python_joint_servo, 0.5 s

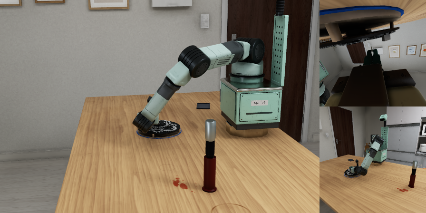R joints -39 86 -32 76 -27 77 -37, 449 -71 80, -23 -96 -18, 97 -24 0, 6. Camera 613 1656 594, -11 -96 -26, -99 12 -2
arm.servo_j([-0.682, 1.509, -0.559, 1.327, -0.463, 1.349, -0.643])
arm.gripper.move(0.006)

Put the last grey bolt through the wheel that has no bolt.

arm.servo_j([-0.693, 1.612, -0.563, 1.168, -0.492, 1.444, -0.655])
arm.gripper.move(0.000)
